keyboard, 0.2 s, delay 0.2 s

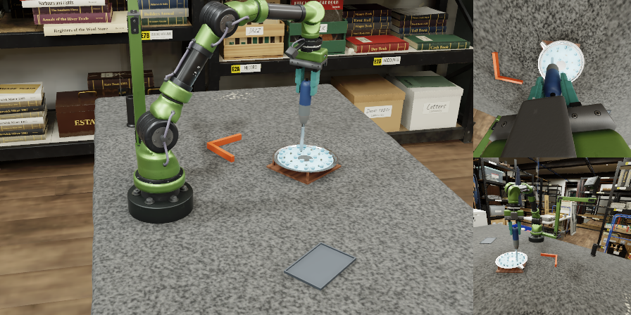R 208 538 1605, 0 100 5, 88 2 -48, 34. Camera 1534, 0 43 90, 100 -1 0

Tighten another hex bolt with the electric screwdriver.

> q1 l1 x34
